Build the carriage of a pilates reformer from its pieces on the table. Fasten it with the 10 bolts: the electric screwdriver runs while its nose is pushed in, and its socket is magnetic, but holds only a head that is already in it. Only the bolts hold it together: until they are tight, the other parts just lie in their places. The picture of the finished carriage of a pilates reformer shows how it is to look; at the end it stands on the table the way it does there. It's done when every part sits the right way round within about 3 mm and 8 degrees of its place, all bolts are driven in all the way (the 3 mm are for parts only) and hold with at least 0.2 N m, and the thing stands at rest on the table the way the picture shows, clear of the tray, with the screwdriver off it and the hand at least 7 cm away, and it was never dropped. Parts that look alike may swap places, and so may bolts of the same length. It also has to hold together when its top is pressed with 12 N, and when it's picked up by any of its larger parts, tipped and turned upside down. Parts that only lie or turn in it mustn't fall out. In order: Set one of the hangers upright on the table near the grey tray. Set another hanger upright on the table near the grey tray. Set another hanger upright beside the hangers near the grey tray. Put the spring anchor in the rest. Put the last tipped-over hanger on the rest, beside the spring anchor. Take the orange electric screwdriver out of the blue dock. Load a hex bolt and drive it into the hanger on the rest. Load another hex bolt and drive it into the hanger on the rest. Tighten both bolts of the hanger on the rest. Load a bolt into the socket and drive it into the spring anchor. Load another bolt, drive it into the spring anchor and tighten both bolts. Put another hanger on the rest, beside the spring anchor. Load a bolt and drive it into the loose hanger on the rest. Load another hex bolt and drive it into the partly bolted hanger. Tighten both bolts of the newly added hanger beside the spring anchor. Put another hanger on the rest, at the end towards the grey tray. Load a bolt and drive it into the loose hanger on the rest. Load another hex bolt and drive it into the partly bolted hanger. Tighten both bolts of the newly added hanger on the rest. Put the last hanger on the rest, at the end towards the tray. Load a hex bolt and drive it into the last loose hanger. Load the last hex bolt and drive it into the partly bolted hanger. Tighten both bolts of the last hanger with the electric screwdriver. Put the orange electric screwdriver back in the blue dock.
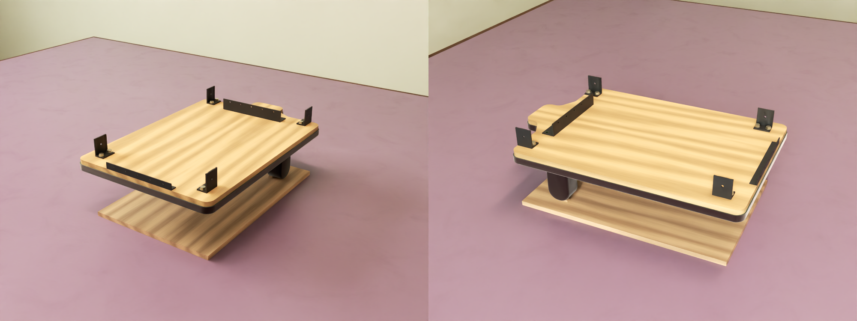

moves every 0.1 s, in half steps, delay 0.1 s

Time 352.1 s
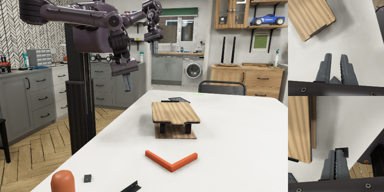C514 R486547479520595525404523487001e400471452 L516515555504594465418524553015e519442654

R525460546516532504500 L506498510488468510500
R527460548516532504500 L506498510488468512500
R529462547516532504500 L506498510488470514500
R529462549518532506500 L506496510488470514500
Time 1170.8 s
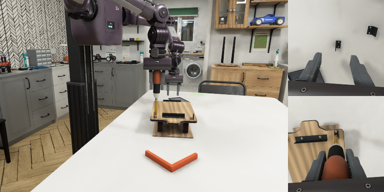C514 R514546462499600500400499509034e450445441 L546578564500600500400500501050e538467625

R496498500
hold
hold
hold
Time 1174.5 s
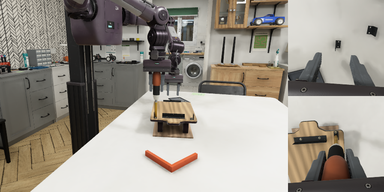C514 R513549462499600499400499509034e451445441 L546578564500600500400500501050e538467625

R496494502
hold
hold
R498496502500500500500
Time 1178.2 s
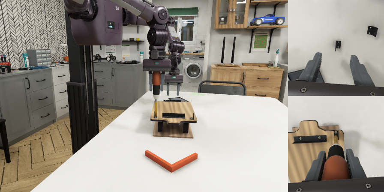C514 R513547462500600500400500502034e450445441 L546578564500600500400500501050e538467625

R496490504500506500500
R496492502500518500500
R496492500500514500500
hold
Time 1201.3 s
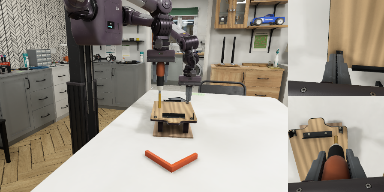C514 R517539463500600500400500509034e452441442 L559573516500600500401500512001e530470576

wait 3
L496500506
hold
L498500504
hold
hold
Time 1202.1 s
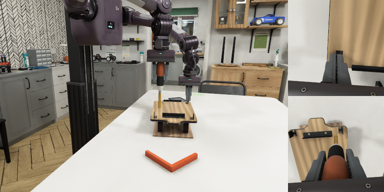C514 R517539463500600500400500509034e452441442 L559573516500600500401500512001e530470577

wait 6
L498498504500500500514
L498498504500500500509
hold
hold
hold
L498496504
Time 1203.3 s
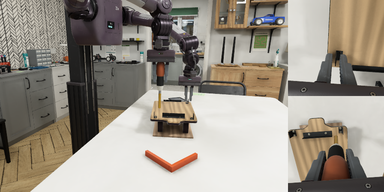C514 R517539463500600500400500509034e452441442 L559573516500600500401500512010e530470576

L498490504
L498474504
L496456504
L496452504
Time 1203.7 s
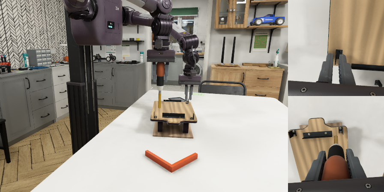C514 R517539463500600500400500509034e452441442 L559571516500600500401500512010e531469577

L496458502
L498472504
hold
hold
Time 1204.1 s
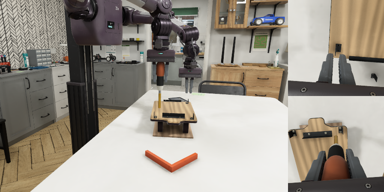C514 R517539463500600500400500509034e452441442 L559562516500600500401500512010e533464579

hold
hold
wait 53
L498496504
L498496514500498500500
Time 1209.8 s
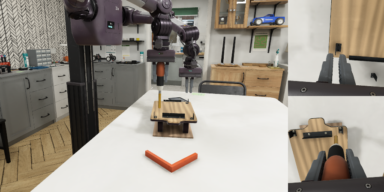C514 R517539463500600500400500509034e452441442 L559562516500600500401500512010e533464579

L498494526500496500510
L499494544500494500500
L501492564498492500500
L501494580498492500500
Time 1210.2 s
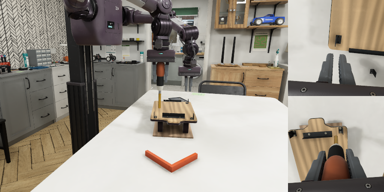C514 R517539463500600500400500509034e452441442 L559561522500600500400500508010e535463585

L502498590500490502500
L502504592500488502500
L504510592500488500500e507494574
L502514592500490500500
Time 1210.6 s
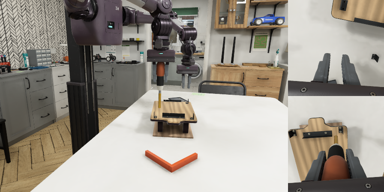C514 R517539463500600500400500509034e452440442 L560562544500600500400500499020e540461608

L502514590500490500500
L500518590500488500500
L500516590500488500500
L502518592500490500500
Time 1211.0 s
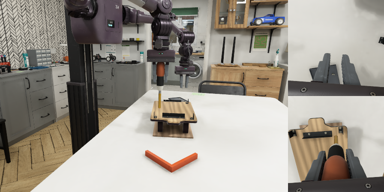C514 R517539463500600500400500509034e452440442 L561565561500600499400500492020e539461621

L504520588500490500500
L504520588502488500500
L504520586500488502500
L504520586500490500500
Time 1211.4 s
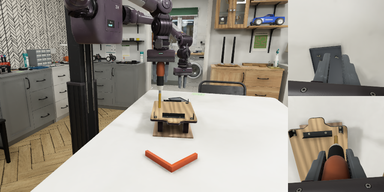C514 R517539463500600500400500509034e452440442 L562570580500600500401500483020e535462637

L502520588500490500500
L502524588500488500500
L504528586500488500500
L503532582500490500500
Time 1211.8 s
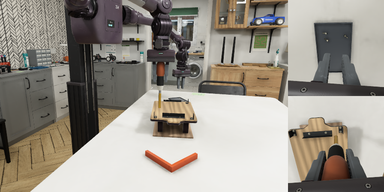C514 R517539463500600500400500509034e452440442 L563576602500600500403499474020e528463652

L501534578500490500500
L499534570500490500500
L499534560500490498500
L499526542500494498500
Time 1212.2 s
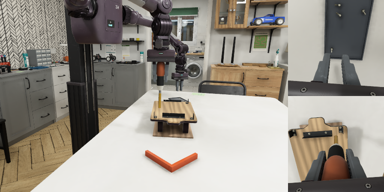C514 R517539463500600500400500509034e452440442 L564584617500600499406499467020e523465657

L498516524500496500500
L498508510
hold
hold
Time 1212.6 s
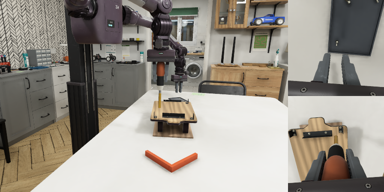C514 R518539463500600500400500509034e452440442 L564587621499600499406499465020e523466658

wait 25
L498498500500500500489
hold
L498500498
L498504498
L496506500
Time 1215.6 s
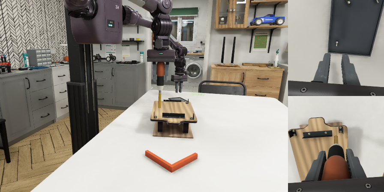C514 R517539463500600500400500509034e452440442 L564587620499600499406499465007e523466657

L498504500
L498504500
L498504498
L498504498
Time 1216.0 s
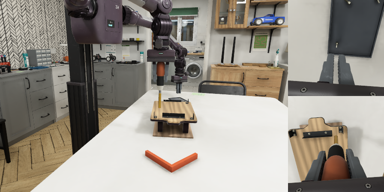C514 R517539463500600500400500509034e452440442 L564589620499600499406499465007e524467657

L500502498500502498500
L498502498
L498504498
L498504498
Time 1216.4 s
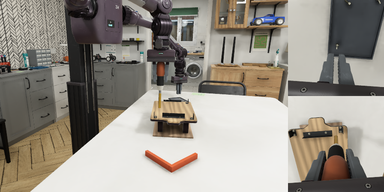C514 R517539463500600500400500509034e452440442 L564590620500600499406500466007e524468656

L498504498
L498504500
L498504500
L498504500
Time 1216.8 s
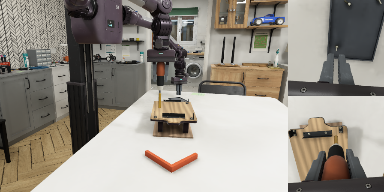C514 R517539463500600500400500509034e452440442 L564591620500600499406500466007e524468656

L498504498
L498504498
L498504498500502500500
L498502498
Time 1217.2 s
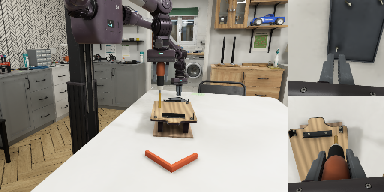C514 R517539463500600500400500509034e452440442 L564592620500600499406500466007e525469655

L498502498
L498504498
L498504500
L498504500
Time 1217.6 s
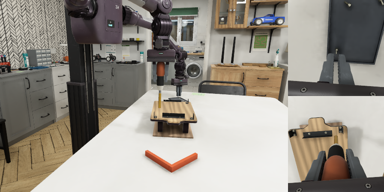C514 R517539463500600500400500509034e452440442 L564594619500600499406500467007e525470654

L498504500
L498504500
L498504500
L496504500
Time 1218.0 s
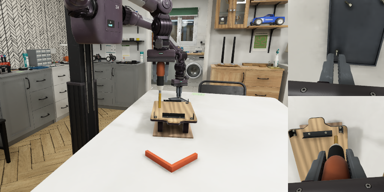C514 R517539463500600500400500509034e452440442 L564595619500600499406500467007e525471653

L496504500
L498504500
L498504500
L498504500
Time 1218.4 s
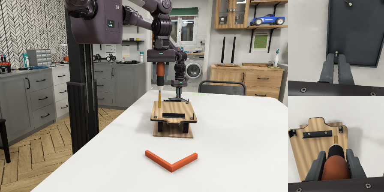C514 R517539463500600500400500509034e452440442 L564597619500600499406500467007e526471653

L498502500
L498502500
hold
hold
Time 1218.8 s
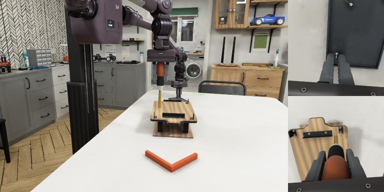C514 R517539463500600500400500509034e452440442 L564597619500600500406500467007e526472652

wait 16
L498500500500500500493
hold
hold
hold
L496500500
hold
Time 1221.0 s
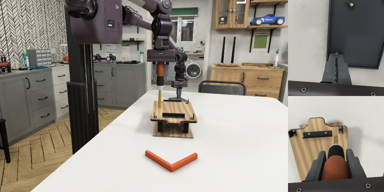C514 R517539463500600500400500509034e452440442 L565597619500600500406500467001e526472652

hold
hold
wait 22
L496496500
L496492500
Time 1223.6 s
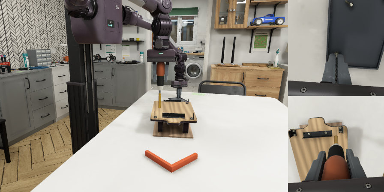C514 R517539463500600500400500509034e452440442 L564597619500600500406500467002e526472652

L496480494496500498500
L494468486492500496500
L491458470486500494500
L487454456478498492500
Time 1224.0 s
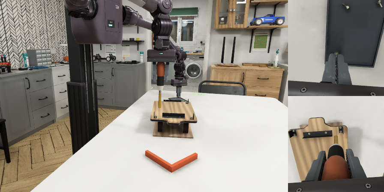C514 R518539463500600500400500509034e452440442 L564594618501600497406500467002e524470655

R498496502 L481454440472498490500
R500494504500498500500 L477458428470500489500
R502486516498494500500 L473464422468500487500
R504480528500492500500 L473470418466500487500
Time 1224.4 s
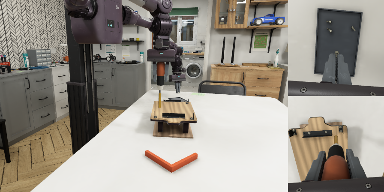C514 R518538464500600499400500508034e453439443 L560583603510596475406501466002e516466665

R509472548500488500500 L473476416466500489500
R513466564500484500500 L471478417468498489500
R515466576500482500500 L471478417468498487500
R517472582500482500500 L471478417466500487500e506512492
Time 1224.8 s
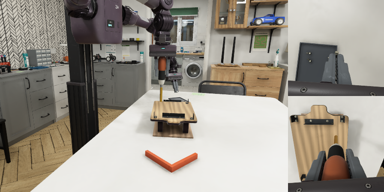C514 R521532476500600499400500498034e459436447 L554578584519586452406501465002e514468667

R519476584500482500500 L471478417466500489500
R521480582500480498500e549486543 L471480419468500489500
R521484582500480498500 L469484421468500487500
R519486582502482500500 L467486421466498487500
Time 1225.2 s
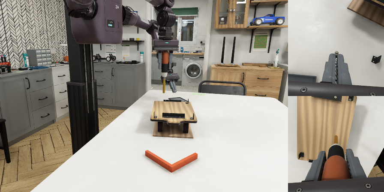C514 R526528494500600499401500483034e469433456 L548574566526570433406500465002e516472664

R519488582502482500500 L467486421466498487500
R519490582500480500500e545492557 L467486419468500487500
R517492584500480500500 L465486417468500489500
R517498582500482498500 L465486421468500489500
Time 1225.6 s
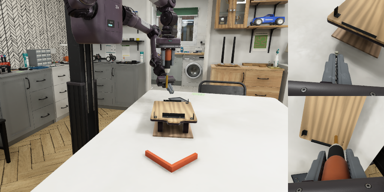C514 R530526510500600499404500471034e477433465 L542571551531551420407501464002e518481658

R513504574502482498500 L469490429472500488500
R511508560502484500500 L475492436476500490500e501556446
R509510542500490500500 L481494452482498492500
R504508526500492500500 L487498470488498496500
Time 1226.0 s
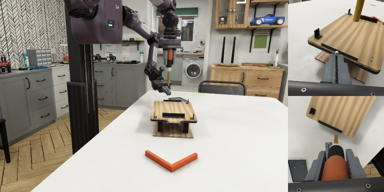C514 R534527527500600499409500458034e484434476 L536569535534530411407500464002e518494648

R500504514 L492498484494500498500
hold
hold
hold
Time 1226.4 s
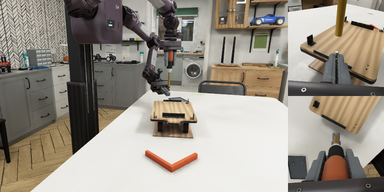C514 R535529531500600499411500455034e486435480 L535569531536524410407500463002e517498644

hold
hold
hold
R496496498
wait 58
R498500500
R498504500
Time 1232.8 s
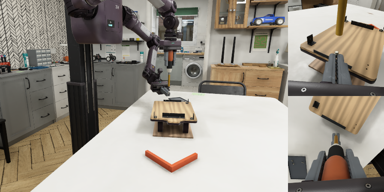C514 R535529531500600499411500455034e486435480 L535569531535524410407500463002e517498644

R498512500
R498518500
R496522500
R496522500
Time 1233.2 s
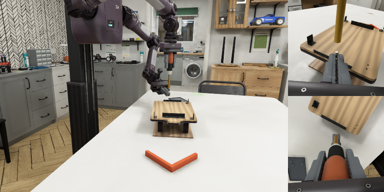C514 R535533531500600499411500455034e487437480 L535569531535524410407500463002e517498644

R496516500
R498508500
R498504500
hold
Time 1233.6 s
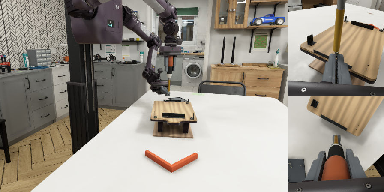C514 R535536531500600499411500455034e488439481 L535569531535524410407500463002e517498644

hold
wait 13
R494498498
hold
hold
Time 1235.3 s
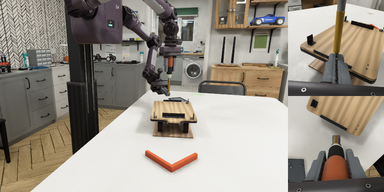C514 R535537531500600499411500455034e488439481 L535569531535524410407500463002e517498644

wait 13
R496500498
R496504496
hold
R496500498500508500500
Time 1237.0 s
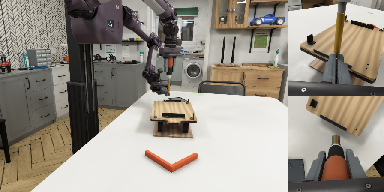C514 R535537531500600500411500455034e488440480 L535569531535524410407500463002e517498644

R496498498498550500500e502508502
R496498498498592500500e502514500
R494498498500612500500e502510500
R496498498500616500500e502502502
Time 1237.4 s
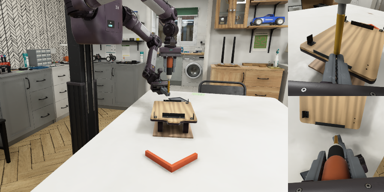C514 R535537531500600500401500512034e488442479 L535569531535524409407500464001e518498644

R496498500498616500500e504504504
R496498500498604500500e502498508
R496496500500544500500
R496496498500484500500e500486508
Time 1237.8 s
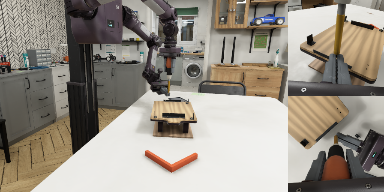C514 R534538531500600499429500571034e488441480 L535569531535524409407500464001e518498644

R496496498500476500500
hold
hold
hold
R498496500
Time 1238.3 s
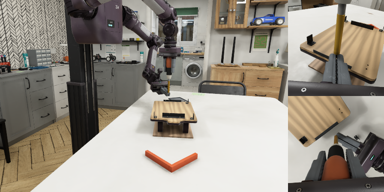C514 R534537531500600499421500562034e488439480 L535569531535524410407500464001e518498644

hold
hold
hold
hold
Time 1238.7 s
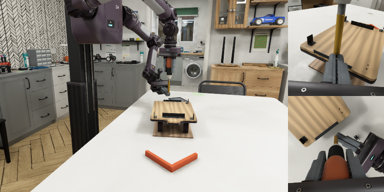C514 R535537531500600499421500562034e488439481 L535569531535524410407500463001e517498644

hold
hold
hold
hold
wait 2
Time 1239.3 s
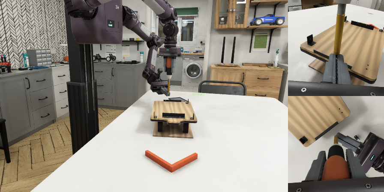C514 R535537531500600499421500562034e488439481 L535569531535524409407499464001e518498644

hold
hold
hold
hold
L498500500500500500514
L498500500500500500511
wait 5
